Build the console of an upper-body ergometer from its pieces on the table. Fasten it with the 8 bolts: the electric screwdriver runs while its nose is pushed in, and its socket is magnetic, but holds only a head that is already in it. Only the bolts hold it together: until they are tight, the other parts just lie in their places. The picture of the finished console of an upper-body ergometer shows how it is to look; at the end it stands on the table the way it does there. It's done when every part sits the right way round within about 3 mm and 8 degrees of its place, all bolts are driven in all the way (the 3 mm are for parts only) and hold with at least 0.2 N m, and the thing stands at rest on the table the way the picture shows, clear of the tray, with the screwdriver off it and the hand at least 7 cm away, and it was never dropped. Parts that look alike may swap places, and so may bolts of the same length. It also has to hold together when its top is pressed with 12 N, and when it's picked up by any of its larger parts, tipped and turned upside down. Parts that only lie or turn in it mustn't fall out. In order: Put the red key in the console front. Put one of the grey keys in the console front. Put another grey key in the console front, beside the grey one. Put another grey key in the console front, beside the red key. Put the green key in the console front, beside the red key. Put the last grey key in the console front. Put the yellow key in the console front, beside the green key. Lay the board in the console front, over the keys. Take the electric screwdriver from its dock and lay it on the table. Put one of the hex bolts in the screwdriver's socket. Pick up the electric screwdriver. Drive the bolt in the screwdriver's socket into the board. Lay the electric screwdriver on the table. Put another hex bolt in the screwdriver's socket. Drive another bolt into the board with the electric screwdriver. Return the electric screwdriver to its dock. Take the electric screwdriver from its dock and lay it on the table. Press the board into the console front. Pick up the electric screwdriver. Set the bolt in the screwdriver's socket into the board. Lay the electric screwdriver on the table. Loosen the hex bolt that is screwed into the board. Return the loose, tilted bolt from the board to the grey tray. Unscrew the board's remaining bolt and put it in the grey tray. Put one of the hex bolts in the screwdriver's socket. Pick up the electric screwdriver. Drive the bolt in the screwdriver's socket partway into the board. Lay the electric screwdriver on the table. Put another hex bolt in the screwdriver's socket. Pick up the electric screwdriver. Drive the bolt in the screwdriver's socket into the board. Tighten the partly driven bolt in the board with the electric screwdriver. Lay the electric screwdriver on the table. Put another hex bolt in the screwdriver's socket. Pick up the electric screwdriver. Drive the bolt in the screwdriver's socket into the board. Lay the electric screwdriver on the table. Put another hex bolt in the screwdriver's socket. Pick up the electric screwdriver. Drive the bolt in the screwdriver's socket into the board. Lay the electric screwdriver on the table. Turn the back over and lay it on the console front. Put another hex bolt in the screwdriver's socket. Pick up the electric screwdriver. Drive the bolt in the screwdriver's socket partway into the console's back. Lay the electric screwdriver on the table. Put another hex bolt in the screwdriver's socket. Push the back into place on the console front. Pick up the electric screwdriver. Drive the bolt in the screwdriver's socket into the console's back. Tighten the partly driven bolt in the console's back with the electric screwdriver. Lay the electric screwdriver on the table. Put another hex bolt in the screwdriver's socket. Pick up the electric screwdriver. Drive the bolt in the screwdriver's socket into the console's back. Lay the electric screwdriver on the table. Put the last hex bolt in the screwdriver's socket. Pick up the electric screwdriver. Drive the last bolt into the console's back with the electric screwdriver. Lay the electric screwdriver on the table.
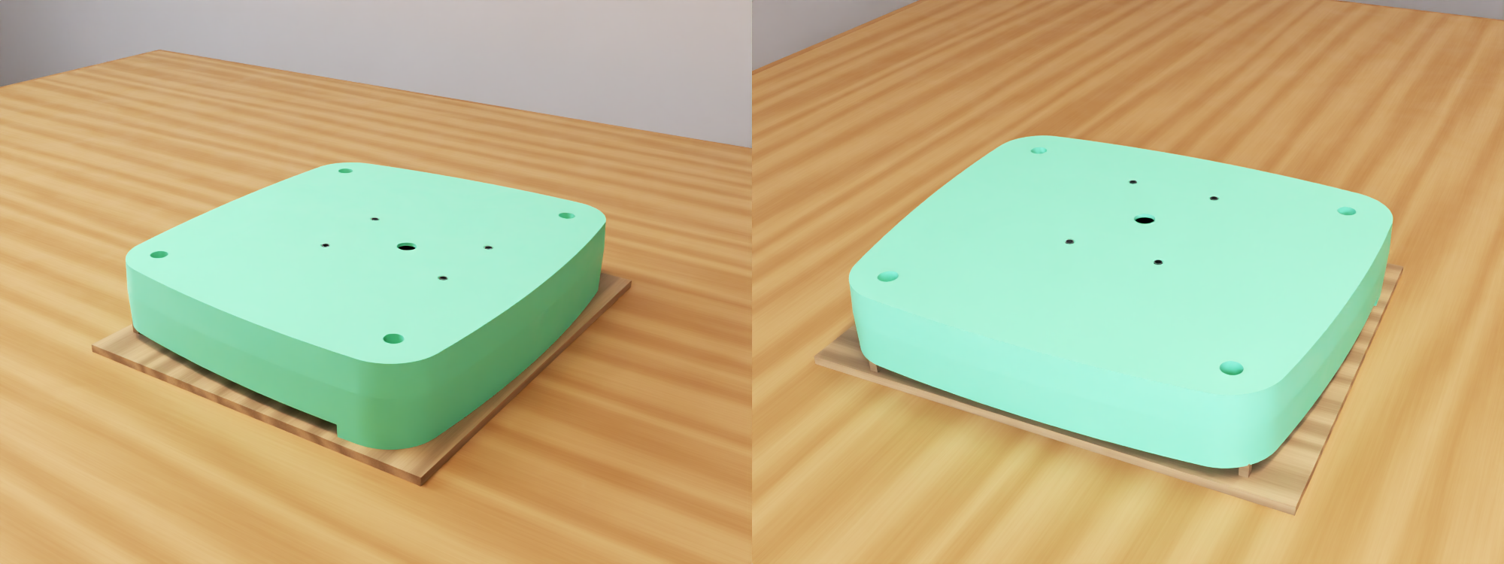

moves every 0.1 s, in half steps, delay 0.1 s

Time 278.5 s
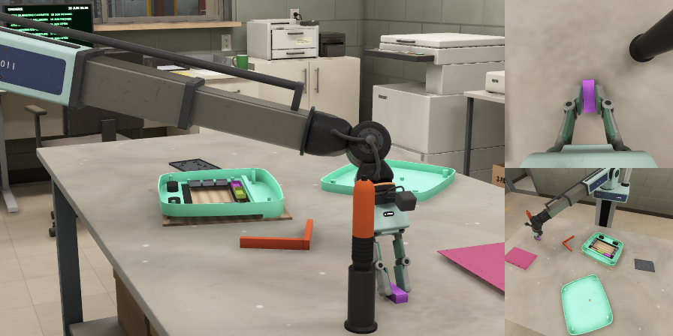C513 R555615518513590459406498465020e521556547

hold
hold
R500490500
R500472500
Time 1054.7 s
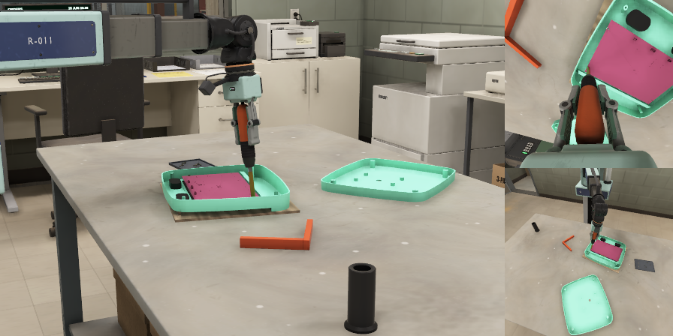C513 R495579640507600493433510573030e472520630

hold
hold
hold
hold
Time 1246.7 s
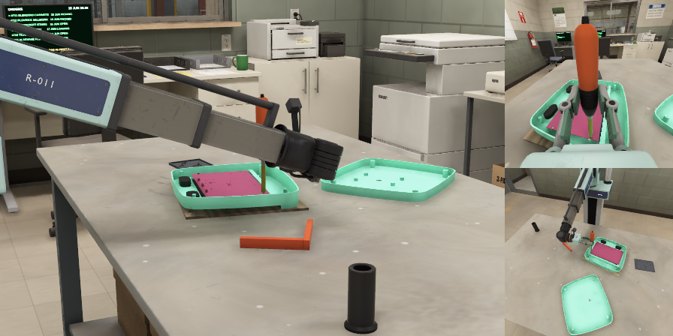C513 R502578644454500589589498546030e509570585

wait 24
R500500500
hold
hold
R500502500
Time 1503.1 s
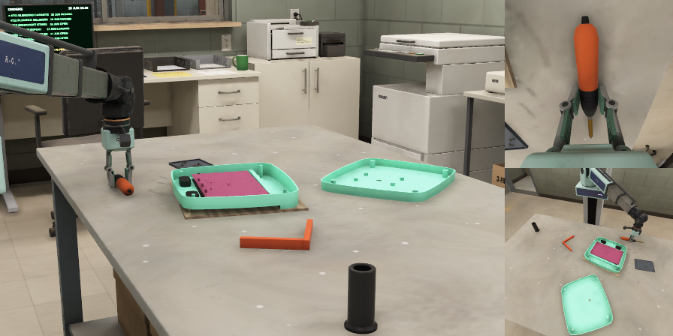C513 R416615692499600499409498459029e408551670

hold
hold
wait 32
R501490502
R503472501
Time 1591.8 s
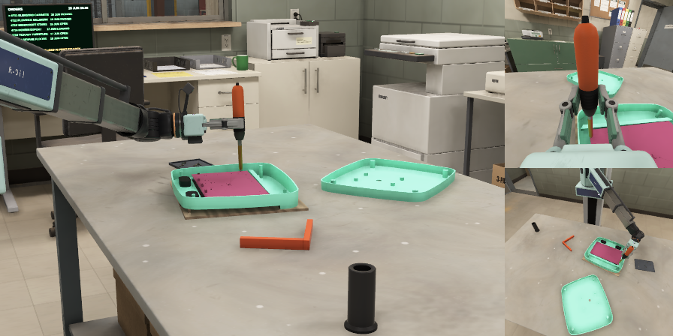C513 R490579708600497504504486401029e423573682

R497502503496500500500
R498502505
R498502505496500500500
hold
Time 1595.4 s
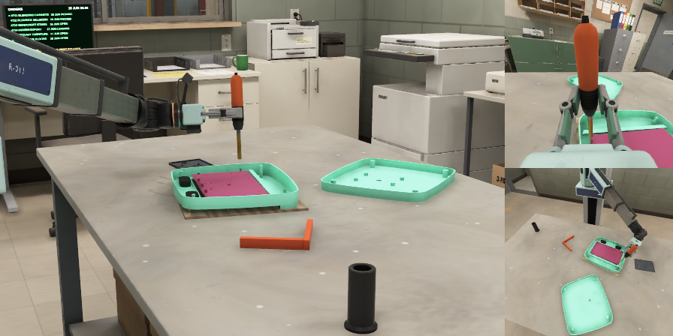C513 R490573710600497505504481402029e422568684

hold
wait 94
R500496500
R500480500
R499462498
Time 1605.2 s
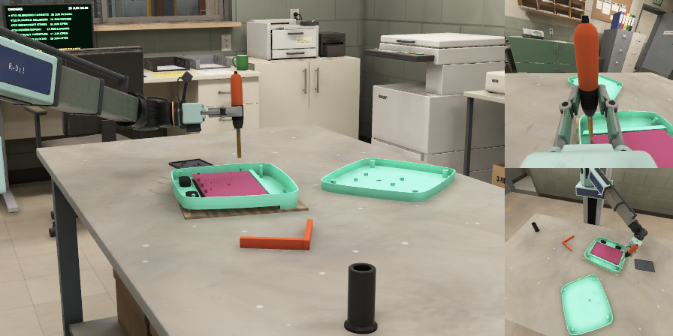C513 R490572711600497505504481402029e422567684

R495454493507504506500
R489460487514506514500
R481488478527512526500
R474518467538518537500
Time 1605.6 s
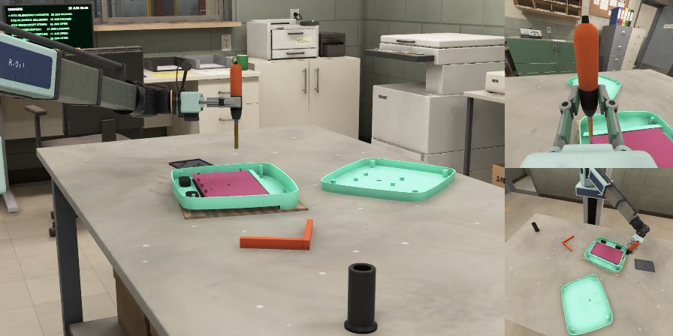C513 R488566709600502503503486401029e422560684

R466544462543522545500
R459554460545522549500
R449556462545524549500
R441558465545526549500
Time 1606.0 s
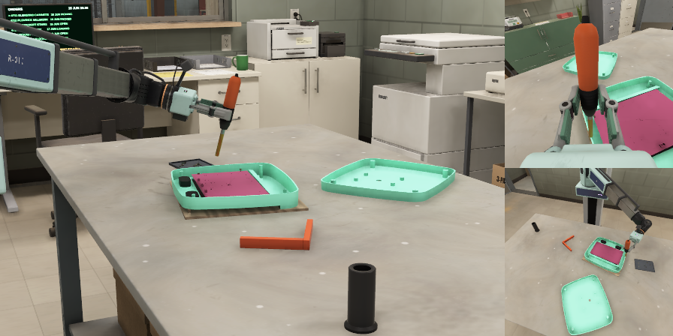C513 R483573702596529494491511401029e418552683

R433558470543528550500
R426560475541528550500
R421560479537530552500
R418560483536532553500
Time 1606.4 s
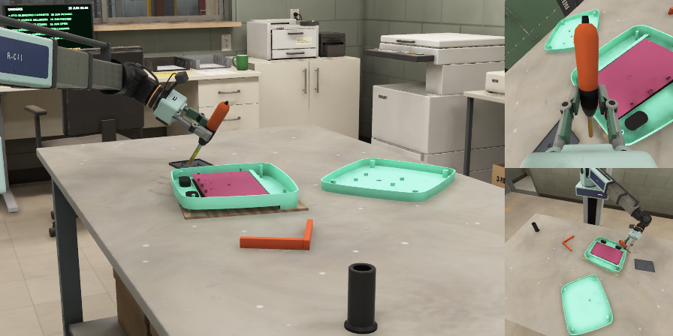C513 R471584697581558491468530410029e415547679

R411556486534534555500
R402554487533534556500
R393548490530536555500
R388542492526536556500
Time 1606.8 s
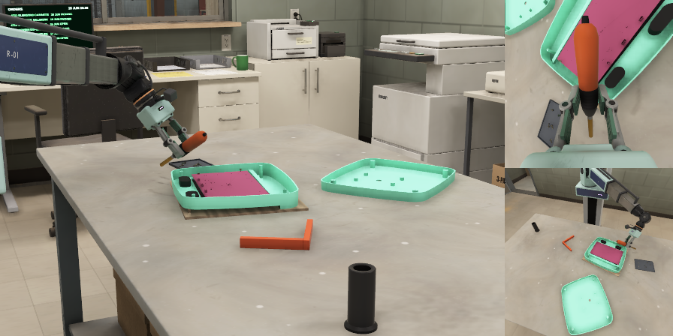C513 R455595694556583491441532426029e413543676

R379534493523538558500
R376530495521536558500
R372526496517536555500
R379526498514534552500
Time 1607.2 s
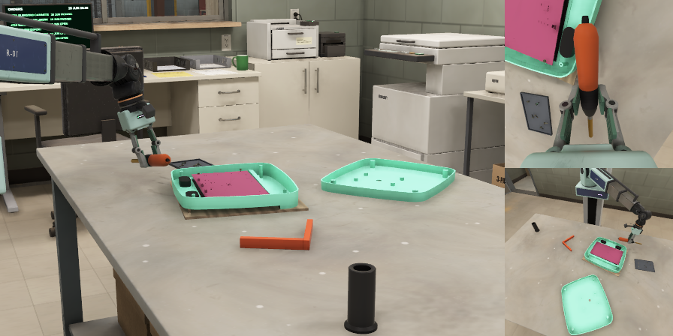C513 R433602692523597495418516445029e411541673

R407530498510526541500
R441540497506516528500
R471546498
R490548497
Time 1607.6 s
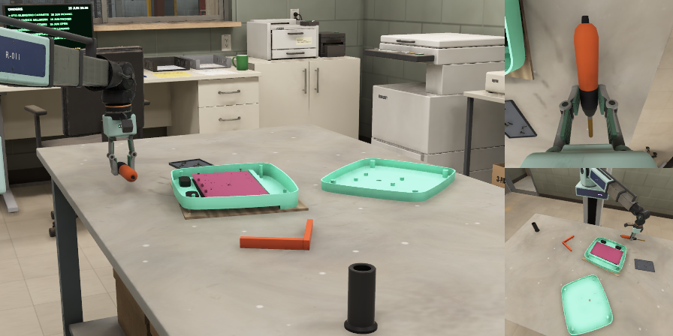C513 R417608692500600499409499458029e409544670

R497538499
R500526500
R500514500500500500500
hold
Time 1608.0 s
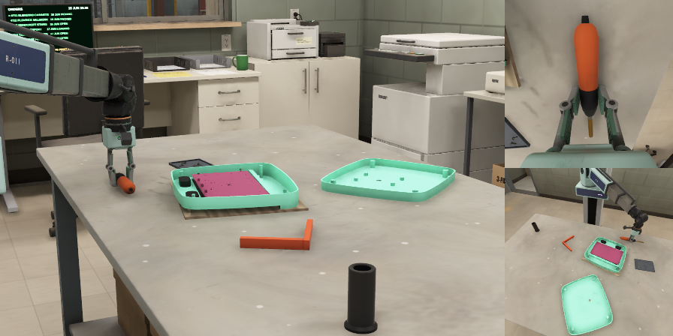C513 R417615692499600499409499458029e409550670

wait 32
R500500500500500500516
hold
hold
hold
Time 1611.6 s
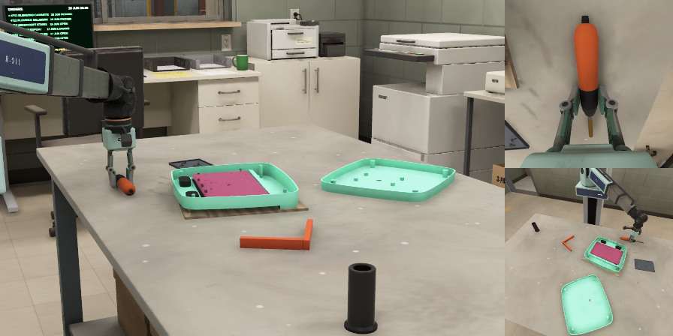C513 R417615692499600499409498458030e409551670

R500496500
R500482500
R501464497500502500500
R510444492501510502500
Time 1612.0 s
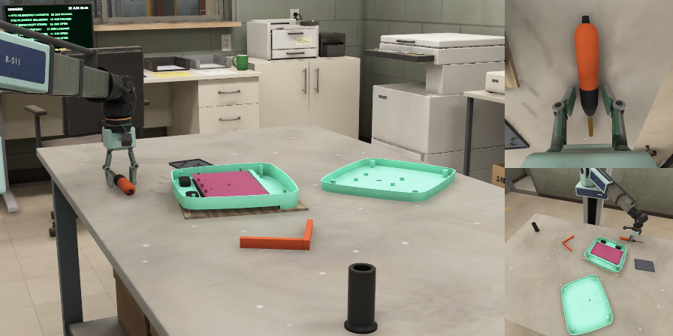C513 R417615692499600499409498458045e409550670

R525436482503520501500
R549448466503538501505
R570470449504556500504
R584484439505566502500
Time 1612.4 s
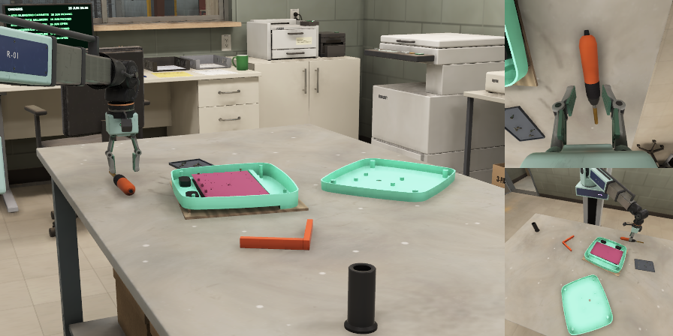C513 R420605689498600500405498468045e412541667

R588490433505570502500
R590492433505572502500
R592494432505572502503
R592494434505572502500
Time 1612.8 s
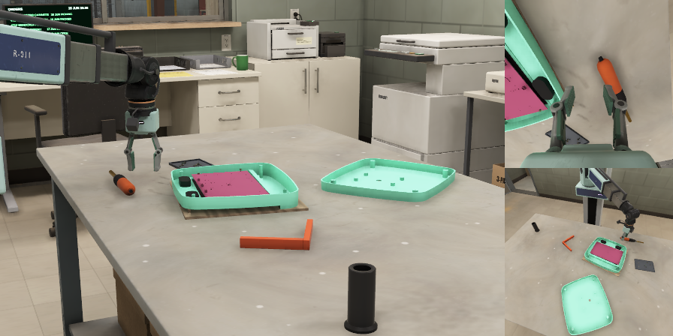C513 R435603678497600503400497509049e425539655

R590494435504570505505
R587492438504570505500
R586492439504570505500
R585492437504570505500
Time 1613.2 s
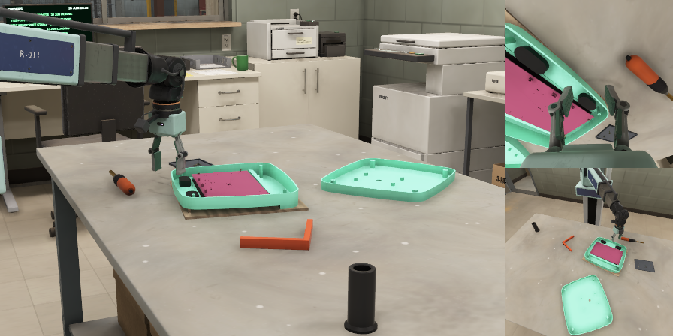C513 R448602668497600507411494545055e438538643

R588490433504570505503
R590490433505570507500
R590488433505570507500
R588490433503570507500
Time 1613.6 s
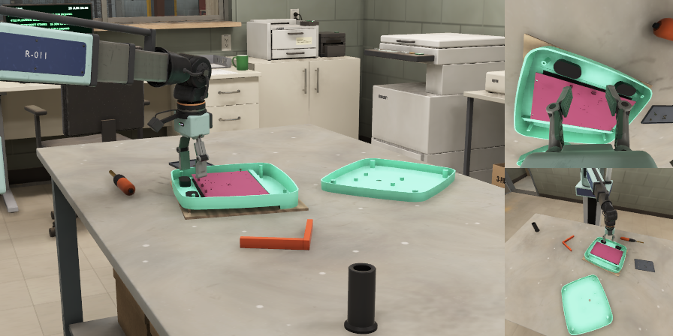C513 R465600655497599511442489581057e451537632

R582494436503566507500
R566504449502554506500
R548516464501538504505
R528528483501522502500
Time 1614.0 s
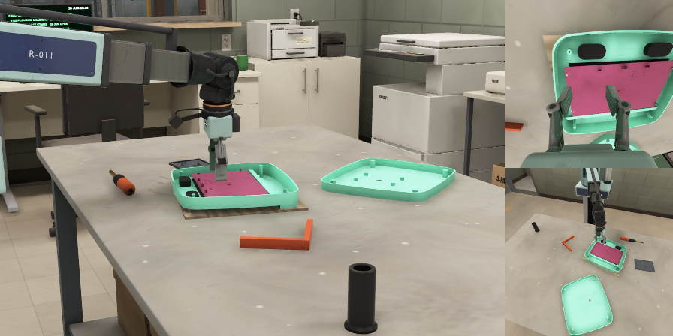C513 R479599645497599515478485596057e463536622

R516532492
R506524498
hold
hold
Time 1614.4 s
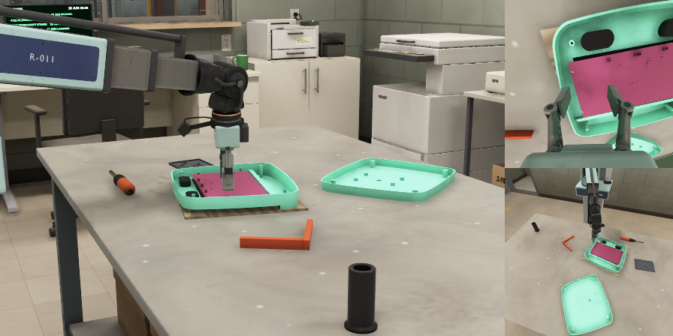C513 R482603643497599515488484598062e466540620

R500500500500500500497
hold
hold
hold
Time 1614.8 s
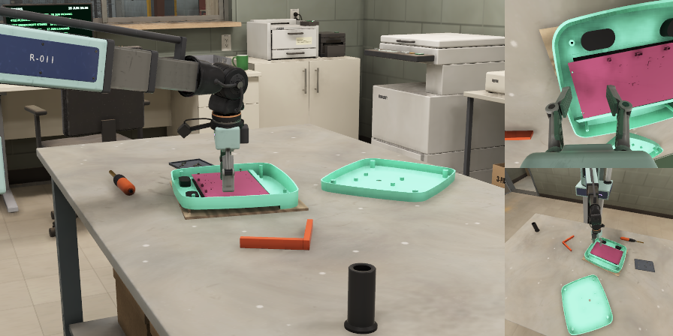C513 R483604643497599515488484598059e466541620

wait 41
R500504500
R498508501
R497510499
R497512499
R499512498
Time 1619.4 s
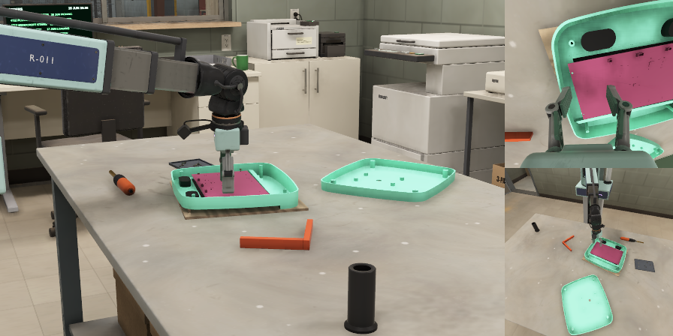C513 R482605643497599515488484598059e466541620

R500514500
R500512500
R500510500
R500508500
